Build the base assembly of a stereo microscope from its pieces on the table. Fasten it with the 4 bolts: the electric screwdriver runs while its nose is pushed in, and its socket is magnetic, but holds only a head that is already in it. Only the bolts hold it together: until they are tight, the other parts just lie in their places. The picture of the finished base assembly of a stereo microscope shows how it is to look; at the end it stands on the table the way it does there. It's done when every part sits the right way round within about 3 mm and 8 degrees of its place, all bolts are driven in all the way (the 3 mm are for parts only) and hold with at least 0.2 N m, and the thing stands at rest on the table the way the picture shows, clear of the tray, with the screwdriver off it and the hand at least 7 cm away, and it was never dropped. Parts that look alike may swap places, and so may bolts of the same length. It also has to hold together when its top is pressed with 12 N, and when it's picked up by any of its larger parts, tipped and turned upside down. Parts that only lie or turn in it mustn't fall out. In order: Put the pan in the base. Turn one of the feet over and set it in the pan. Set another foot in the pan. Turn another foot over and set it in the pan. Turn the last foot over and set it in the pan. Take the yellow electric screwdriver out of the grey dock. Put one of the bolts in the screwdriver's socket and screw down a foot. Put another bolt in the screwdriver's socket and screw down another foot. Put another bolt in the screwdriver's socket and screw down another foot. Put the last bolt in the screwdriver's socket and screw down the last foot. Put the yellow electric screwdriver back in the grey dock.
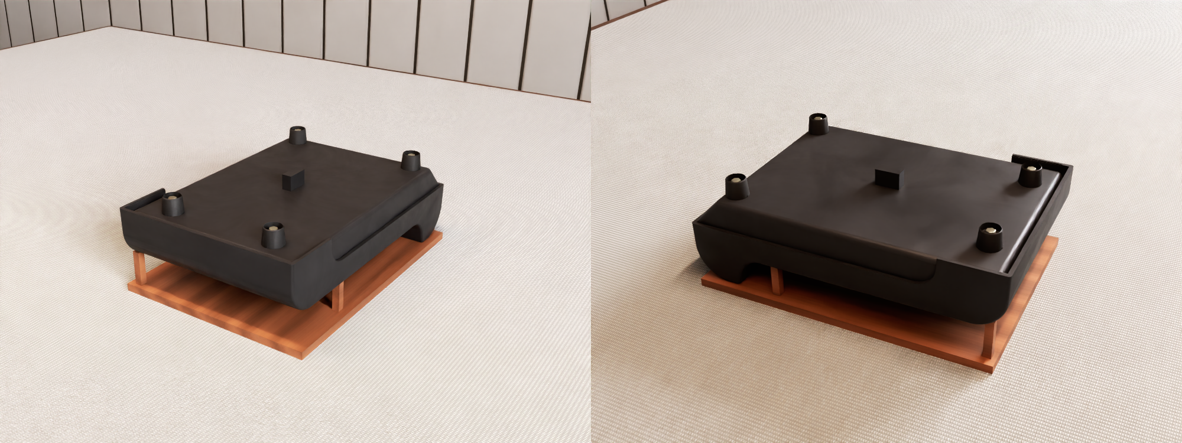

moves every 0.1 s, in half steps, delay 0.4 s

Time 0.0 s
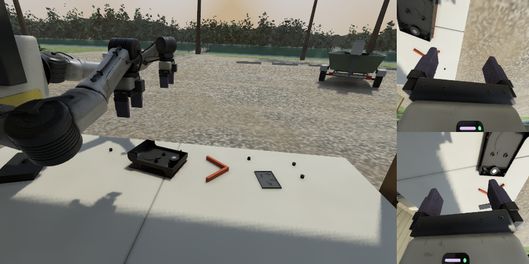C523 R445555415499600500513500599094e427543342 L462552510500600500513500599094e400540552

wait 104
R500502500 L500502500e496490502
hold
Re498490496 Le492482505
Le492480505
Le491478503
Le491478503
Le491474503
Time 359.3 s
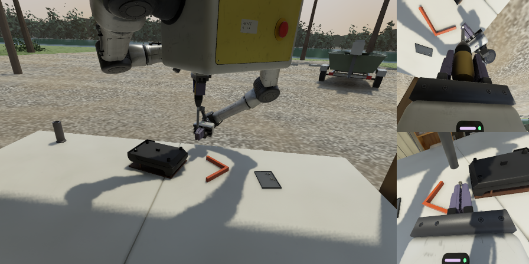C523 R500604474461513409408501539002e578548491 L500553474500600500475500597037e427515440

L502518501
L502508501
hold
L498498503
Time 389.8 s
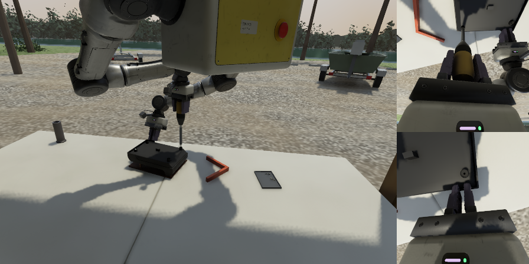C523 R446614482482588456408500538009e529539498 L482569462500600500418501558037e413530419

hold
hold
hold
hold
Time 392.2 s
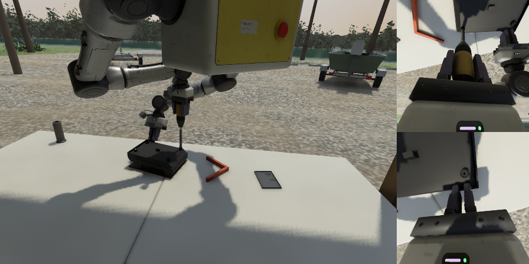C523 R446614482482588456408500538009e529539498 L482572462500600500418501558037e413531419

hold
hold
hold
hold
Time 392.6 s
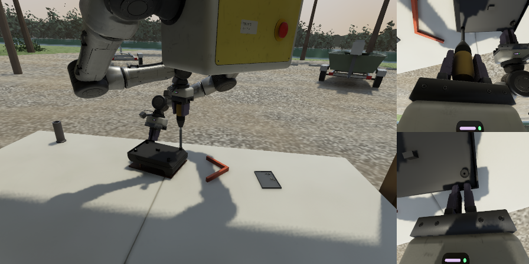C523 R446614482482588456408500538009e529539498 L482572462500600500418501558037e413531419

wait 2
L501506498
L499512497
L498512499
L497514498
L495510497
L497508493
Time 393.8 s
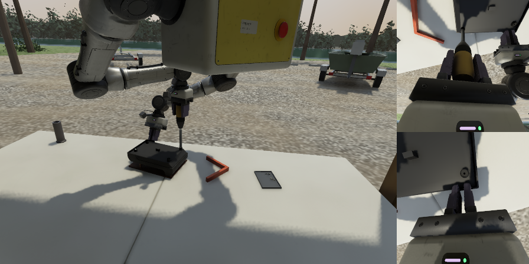C523 R446614482482588456408500538009e529539498 L482573462501600500419501558037e413531418

L504510498
L502510501
L499508502
L497508501
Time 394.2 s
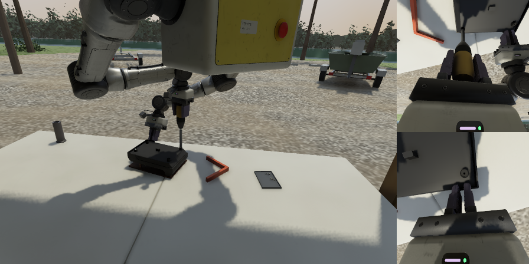C523 R446614482482588456408500538009e529539498 L482573462500600500418500558037e413531418

L498510496
hold
L501508496
L501508496
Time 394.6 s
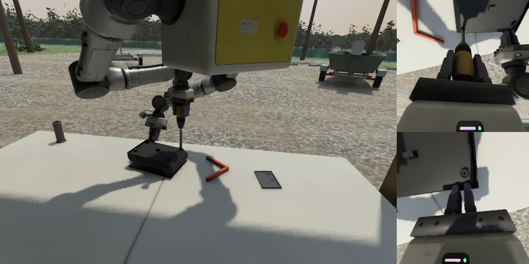C523 R446614482482588456408500538009e529539498 L482574462500600499418501558037e414531419

hold
hold
L499508497e513530480
hold
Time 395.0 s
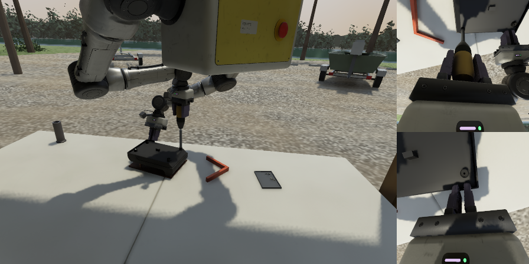C523 R446614482482588456408500538009e529539498 L482574462501600500418501558037e413531418

L501510496
L499512497
L498514496
L499514494
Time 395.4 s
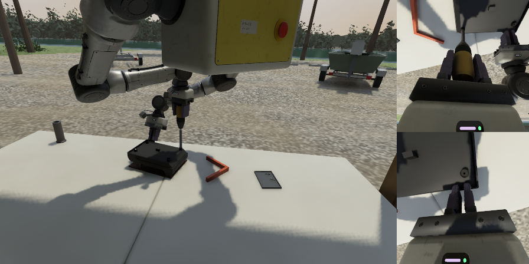C523 R446614482482588456408500538009e529539498 L482574462500600500418501558037e414534417

hold
L501516496
hold
hold
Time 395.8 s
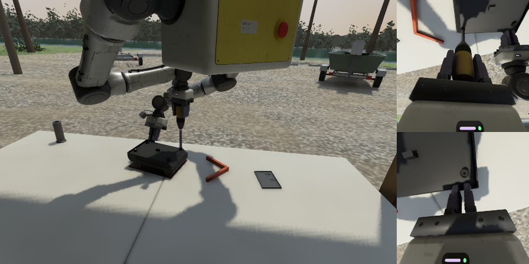C523 R446614482482588456408500538009e529539498 L482574462501600500418501558037e415535416

hold
hold
hold
hold
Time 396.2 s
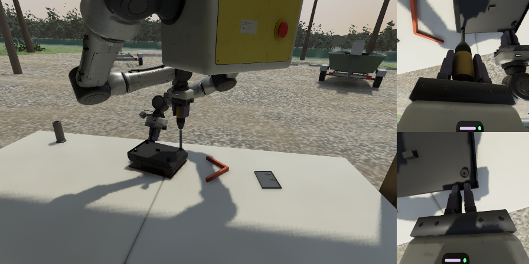C523 R446614482482588456408500538009e529539498 L482574462501600500418501558037e415535416

hold
hold
hold
L499516494
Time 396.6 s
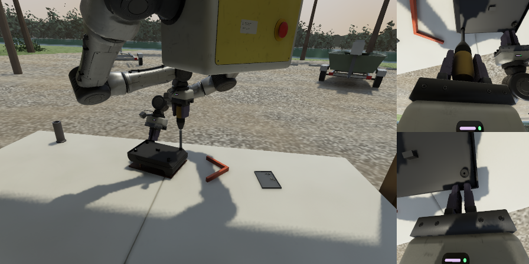C523 R446614482482588456408500538009e529539498 L482574462501600500418501558037e415535416

hold
hold
hold
hold
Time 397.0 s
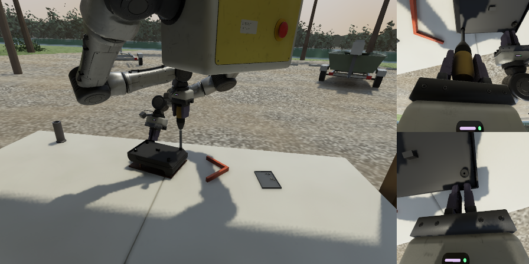C523 R446614482482588456408500538009e529539498 L482574462501600500418501558037e415535416

hold
L501516496
hold
hold
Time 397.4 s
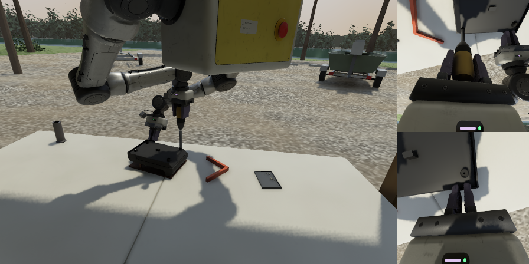C523 R446614482482588456408500538009e529539498 L482575462501600500418501558037e415535416

L499516494
hold
hold
hold
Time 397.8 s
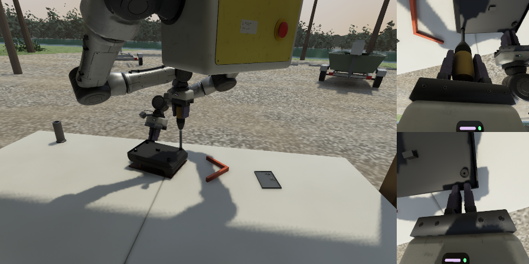C523 R446614482482588456408500538009e529539498 L482575462501600500418501558037e415535416

hold
L501516496
hold
hold
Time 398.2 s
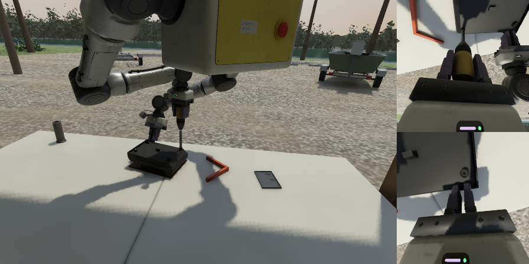C523 R446614482482588456408500538009e529539498 L482575462501600500418501558037e415535416

hold
L499516494
hold
hold
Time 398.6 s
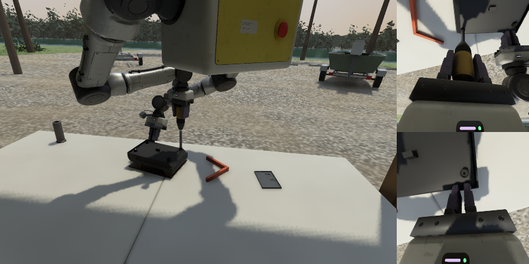C523 R446614482482588456408500538009e529539498 L482575462500600500418501558037e415535416

hold
hold
hold
hold
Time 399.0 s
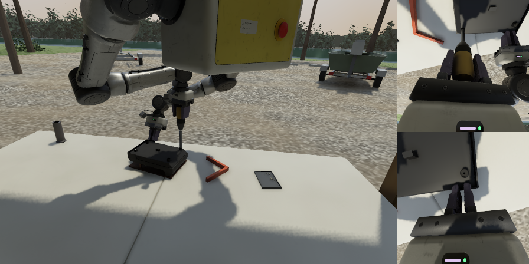C523 R446614482482588456408500538009e529539498 L482575462501600500418501558037e415535415

L501516496
hold
L499516494
hold
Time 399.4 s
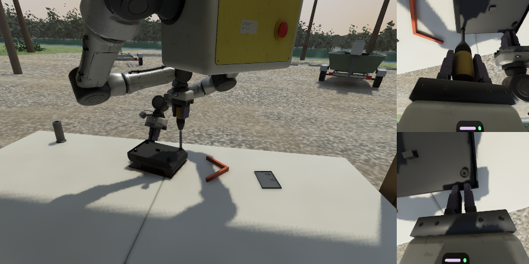C523 R446614482482588456408500538009e529539498 L482575462501600500418501557037e415535415

hold
hold
hold
hold
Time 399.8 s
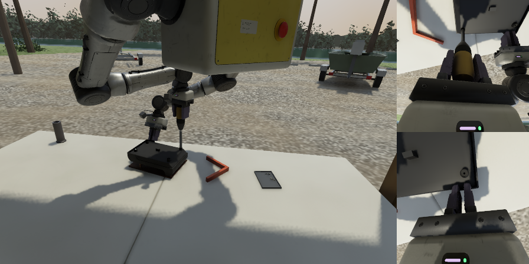C523 R446614482482588456408500538009e529539498 L482575462501600500418501558037e415535415

Le541568452
hold
R505514496 L501514496
R505516496 L498512499e496496499
R506520494 L499506497e491490506
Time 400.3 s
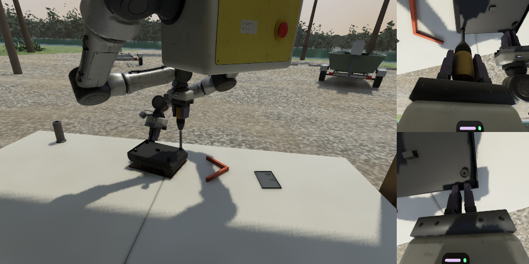C523 R446614482482588456408500538009e529539498 L482575462501600500419501558036e415535415

R506522494 L501500498e489486510
R506524494 L501492498e488482514
L501488498e488480514
L501484498e488480514
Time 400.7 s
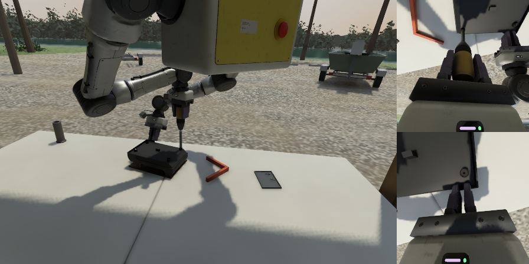C523 R446614482482588456408500538009e529539498 L482575462501600499419501558037e420543411

R508524495504500498500 L501482498e487478516
L501488498
hold
hold
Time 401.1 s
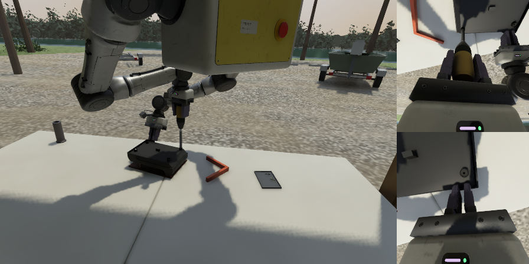C523 R446614482482588456408500538009e529539498 L482573462501600500418501558037e417539413

hold
hold
hold
hold
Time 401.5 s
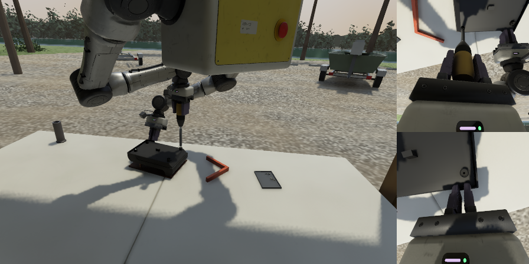C523 R446614482482588456407500538009e529539498 L482571462500600500418501558037e416536415

hold
hold
hold
hold
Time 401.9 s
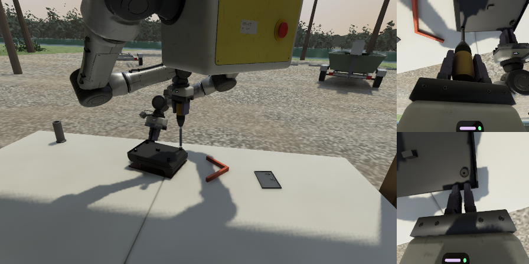C523 R446614482482588456407500538009e529539498 L482571462500600500418500558037e416536415

hold
hold
hold
hold
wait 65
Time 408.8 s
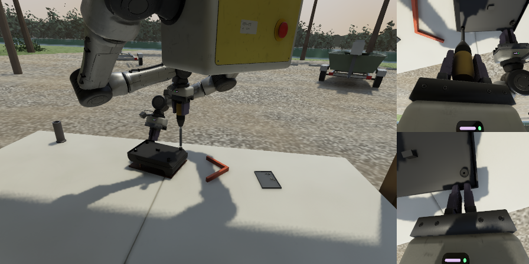C523 R446614482482588456407500538009e529539498 L482571462500600500418500558037e416536415

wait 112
L501498498
R506518494 L501492498
R506510494e498496503 L499482497e493486507
R509494494503498499500 L495470492e480470513
R515478491503496502500 L485462486e467456514
R529468488508490505500 L467460474e447442501
